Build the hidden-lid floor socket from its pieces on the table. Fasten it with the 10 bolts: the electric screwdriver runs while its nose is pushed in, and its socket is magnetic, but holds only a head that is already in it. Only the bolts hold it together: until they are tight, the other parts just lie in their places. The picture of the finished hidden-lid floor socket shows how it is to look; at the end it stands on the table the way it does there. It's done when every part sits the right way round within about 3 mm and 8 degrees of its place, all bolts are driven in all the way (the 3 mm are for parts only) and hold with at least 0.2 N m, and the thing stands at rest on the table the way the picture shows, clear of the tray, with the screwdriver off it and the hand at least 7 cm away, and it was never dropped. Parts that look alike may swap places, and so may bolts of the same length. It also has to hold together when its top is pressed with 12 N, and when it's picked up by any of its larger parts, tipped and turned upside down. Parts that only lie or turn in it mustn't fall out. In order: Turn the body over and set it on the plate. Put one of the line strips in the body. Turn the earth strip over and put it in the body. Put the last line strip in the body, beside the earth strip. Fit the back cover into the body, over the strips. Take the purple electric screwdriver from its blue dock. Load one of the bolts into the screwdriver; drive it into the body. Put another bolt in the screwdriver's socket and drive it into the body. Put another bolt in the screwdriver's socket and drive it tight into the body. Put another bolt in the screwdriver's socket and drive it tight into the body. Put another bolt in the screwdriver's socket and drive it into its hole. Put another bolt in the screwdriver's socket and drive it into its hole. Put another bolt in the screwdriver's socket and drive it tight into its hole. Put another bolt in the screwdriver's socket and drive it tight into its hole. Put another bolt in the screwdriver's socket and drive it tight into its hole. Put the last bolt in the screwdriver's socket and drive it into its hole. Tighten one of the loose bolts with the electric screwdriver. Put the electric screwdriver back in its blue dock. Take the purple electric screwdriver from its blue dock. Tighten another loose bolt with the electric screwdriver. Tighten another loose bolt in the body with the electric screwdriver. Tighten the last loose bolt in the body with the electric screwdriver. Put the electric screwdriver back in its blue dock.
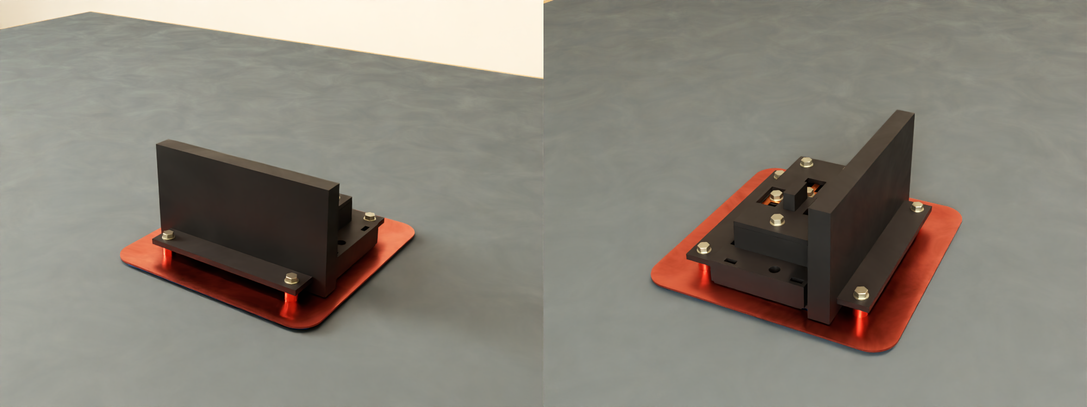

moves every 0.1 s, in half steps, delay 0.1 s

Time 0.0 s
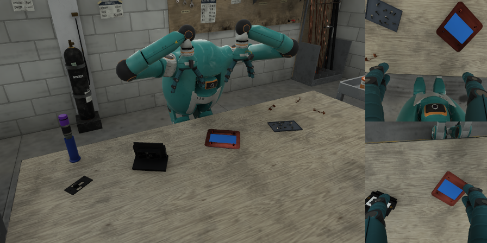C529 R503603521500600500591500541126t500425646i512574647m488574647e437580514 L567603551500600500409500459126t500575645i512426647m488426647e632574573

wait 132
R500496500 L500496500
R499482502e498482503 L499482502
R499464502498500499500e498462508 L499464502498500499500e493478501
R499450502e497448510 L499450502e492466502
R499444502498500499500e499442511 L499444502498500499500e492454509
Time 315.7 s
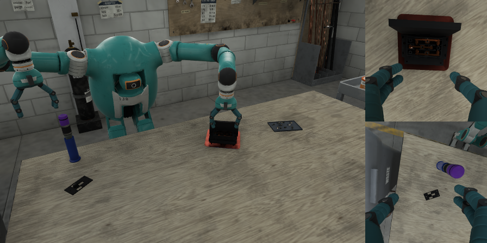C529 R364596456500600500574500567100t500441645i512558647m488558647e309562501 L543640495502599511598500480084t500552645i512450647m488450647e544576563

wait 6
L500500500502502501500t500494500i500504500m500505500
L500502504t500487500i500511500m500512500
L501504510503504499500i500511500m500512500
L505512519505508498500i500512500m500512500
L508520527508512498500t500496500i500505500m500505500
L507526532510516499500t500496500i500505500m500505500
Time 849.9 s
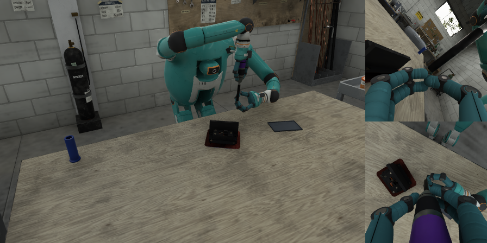C529 R565600543497600506568498573020t500480645i512514646m488520645e494554528 L564635544408497462477425562000t500505629i512494630m488497630e638638639

R499500502500550500500
R499498502500550500500e490488501
R500498500500548500500 Le499492502
R500498500500548500500
R500496500501548498500
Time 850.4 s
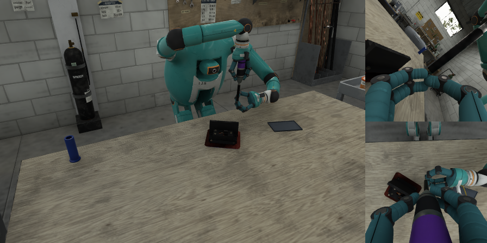C529 R565600543500600506594498534020t500480645i512514646m488520645e492550528 L564635544408497462477425562000t500505629i512494630m488497630e638637639

R498504499500530500500
R500496500500510500500
hold
hold
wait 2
L500504500
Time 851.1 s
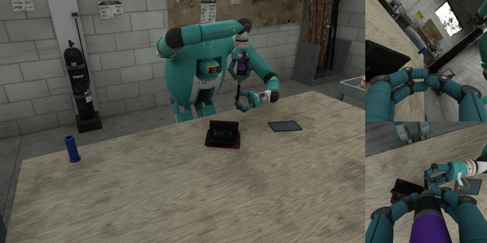C529 R565600543501600507598497521020t500480645i512514646m488520645e491550528 L564635544408497462477425562000t500505629i512494630m488497630e638637639

L502508501
L502510501
L500508500
L498508499
L500510500
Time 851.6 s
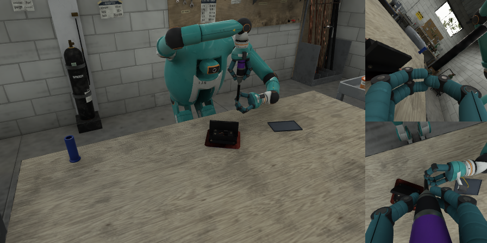C529 R565600543501600507598497521020t500480645i512514646m488520645e491550528 L564637544408497462477425562000t500505629i512494630m488497630e637638639

L503510502
L510508503
L518504505
L519502506
hold
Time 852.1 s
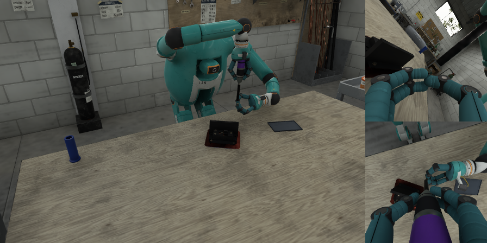C529 R565600543501600507598497521020t500480645i512514646m488520645e491550528 L567639545408497462477425562000t500505629i512494630m488497630e637638641

hold
hold
hold
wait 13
L496500500500500504500
L492500498498500508500
